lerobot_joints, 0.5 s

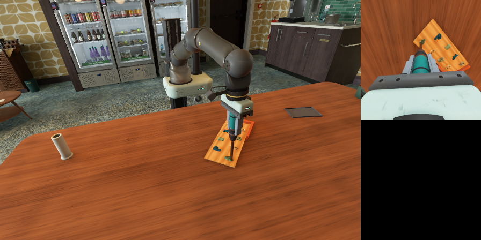R joints 0 63 5 36 -3 81 -93, 756 29 158, 0 3 -100, -99 -11 0, 33. Torso joints 472. Base. Camera 1218 -241 522, -84 15 -53, 22 97 -8
{"j1.pos": -0.2, "j2.pos": 63.1, "j3.pos": 5.4, "j4.pos": 36.3, "j5.pos": -3.3, "j6.pos": 80.5, "j7.pos": -93.4, "grip.pos": 30, "t1.pos": 472.3, "forward.pos": 0.0, "left.pos": 0.0, "turn_left.pos": 0.0}

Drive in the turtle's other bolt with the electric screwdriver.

{"j1.pos": -1.2, "j2.pos": 60.5, "j3.pos": 3.6, "j4.pos": 41.0, "j5.pos": -2.4, "j6.pos": 77.5, "j7.pos": -92.6, "grip.pos": 21, "t1.pos": 472.2, "forward.pos": 0.0, "left.pos": 0.0, "turn_left.pos": 0.0}
